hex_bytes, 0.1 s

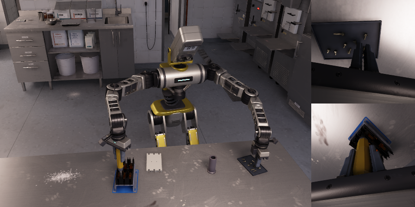R -171 901 1078, 0 100 0, -82 0 57, 28. L 550 1064 1224, 0 100 0, 10 0 -99, 6. Base. Camera 1864, 0 49 87, 100 0 0

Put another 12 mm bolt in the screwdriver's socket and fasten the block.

800803780800800800FFF8238008497FE7FF7E3EDA800800800
